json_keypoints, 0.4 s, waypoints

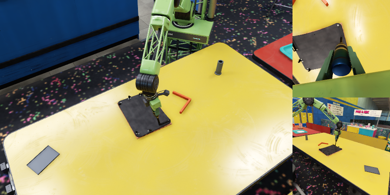R 990 75 909, -12 13 -98, 70 72 1, 36. Base. Camera 1821 346 1971, -63 -25 -73, -33 94 -3
{"arm": {"points": [1004.3, 59.5, 1027.2, 969.9, 55.0, 909.0, 1009.2, 95.2, 909.4]}, "base": [0.0, 0.0, 0.000]}

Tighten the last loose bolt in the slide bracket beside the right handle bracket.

{"arm": {"points": [1019.3, 44.7, 1022.5, 982.3, 49.0, 906.1, 1014.6, 82.1, 906.2]}, "base": [-0.2, 0.2, 0.000]}
